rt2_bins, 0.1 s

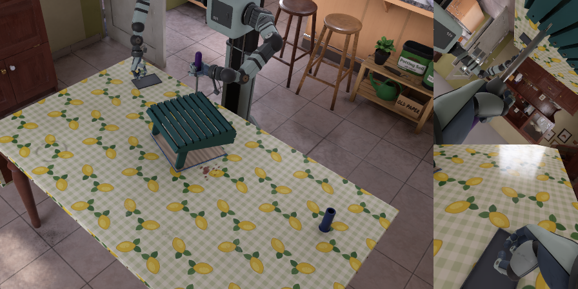R 514 -209 45, -27 58 -77, 85 -24 -47, 2, tips 15 28 90, 15 50 91, 6 36 62, -8 33 56. L 608 201 331, 76 -64 -9, 65 76 7, 0, tips 29 -53 87, 16 -30 58, 5 -29 58, -8 -27 54. Base. Camera 1823 1338 1449, -58 -44 -69, -65 75 7

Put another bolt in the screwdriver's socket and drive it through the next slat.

0 128 128 128 128 128 128 246 128 128 128 128 128 128 128 128 128 128 128 128 128 126 128 128 128 128 255 128 128 128 128 128 128 128 128 128 128 128 128 128 128 128
